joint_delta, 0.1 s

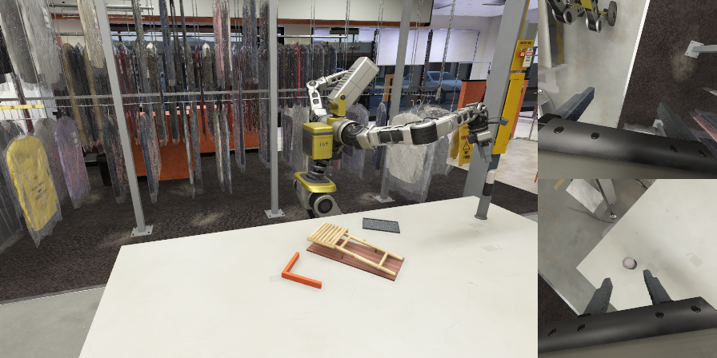R joints 125 70 -112 86 85 -88 47, 491 -486 277, 31 -20 -93, -55 -84 -1, 54. L joints -7 128 23 81 127 -107 7, 360 439 416, 0 0 -100, -1 100 0, 110. Torso joints 350. Base. Camera -696 -1429 630, 23 91 -34, 97 -25 -2

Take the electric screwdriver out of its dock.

R479502497495494523498490 B500500500
